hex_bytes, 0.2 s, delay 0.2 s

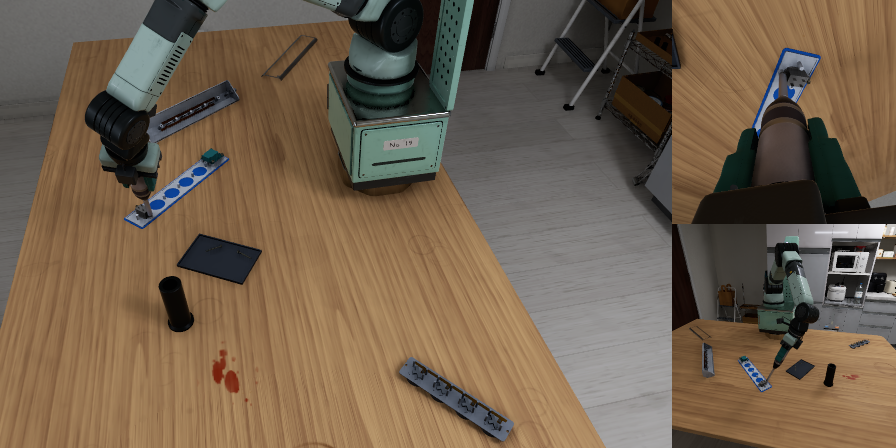R -374 698 834, -16 90 40, -98 -18 0, 37. Camera 859, 1 70 72, 100 -2 0

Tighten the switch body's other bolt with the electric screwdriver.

7D981A7A2800800800BA4
